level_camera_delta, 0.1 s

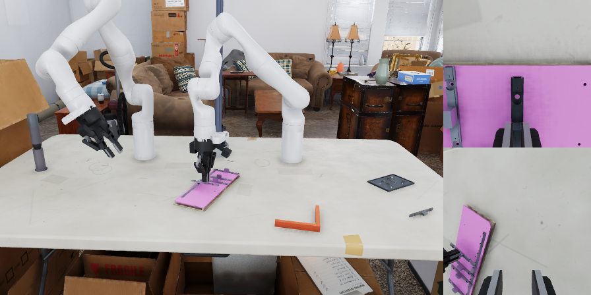R -349 387 1093, 53 85 -3, -85 53 4, 26. L -55 515 1173, 1 100 0, -42 0 -91, 7. Camera 585, 0 33 94, 100 0 0

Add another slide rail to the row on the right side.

R500500500 L501508499500500501493
